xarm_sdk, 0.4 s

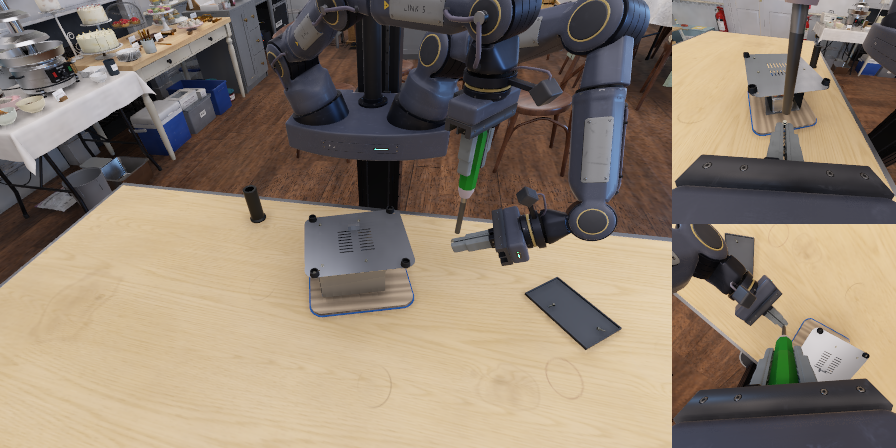R 461 263 327, 0 0 -100, 79 -62 0, 27. L 461 268 134, 0 -90 -44, -100 0 0, 2. Camera 1000 199 657, -71 -25 -66, -26 96 -8
right.set_servo_cartesian([461.3, 262.7, 327.4, 179.9, -0.2, 51.9])
right.set_gripper_position(208)
left.set_servo_cartesian([460.6, 268.4, 133.9, -180.0, -64.1, -89.7])
left.set_gripper_position(13)

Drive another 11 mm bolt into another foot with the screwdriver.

right.set_servo_cartesian([460.8, 261.4, 324.2, 179.8, -0.3, 51.9])
right.set_gripper_position(0)
left.set_servo_cartesian([460.5, 268.4, 133.8, -179.9, -64.1, -89.7])
left.set_gripper_position(0)
